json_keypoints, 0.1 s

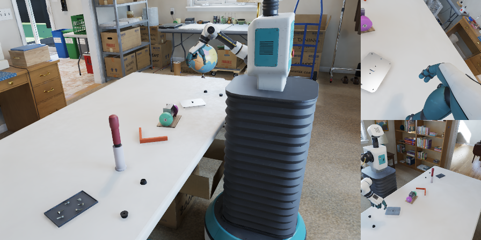R 476 -367 210, -9 -4 -100, 86 51 -10, 81, tips 15 -1 125, 24 95 126, 7 95 125, -10 40 66, -21 39 60. Base. Camera -177 1319 682, 38 -82 -43, -91 -40 -4
{"arm": {"points": [487.0, -362.5, 329.2, 432.9, -393.0, 214.8, 519.5, -341.7, 204.8], "thumb": [15.1, -0.9, 124.6], "index": [23.7, 95.5, 125.7], "middle": [6.5, 94.9, 125.3], "ring": [-9.7, 40.0, 65.8], "little": [-21.2, 39.0, 59.7]}, "base": [0.0, 0.0, 0.000]}

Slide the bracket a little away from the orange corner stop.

{"arm": {"points": [487.2, -359.3, 285.7, 443.3, -397.9, 169.2, 516.8, -327.7, 162.7], "thumb": [15.2, -2.2, 124.5], "index": [23.6, 95.5, 125.8], "middle": [6.8, 95.2, 125.3], "ring": [-9.6, 40.1, 65.9], "little": [-20.4, 39.0, 59.8]}}
